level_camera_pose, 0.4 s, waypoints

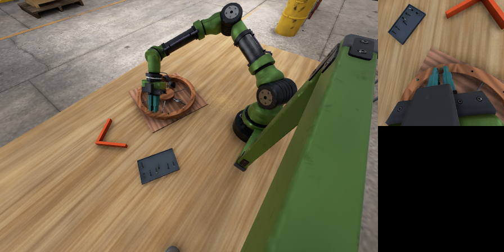R -163 477 412, -11 82 -56, -94 11 33, 13. Camera 534, 0 83 55, 100 0 0
R459619353489582444406511533013

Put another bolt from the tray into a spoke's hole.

R462609343492591459404505528018
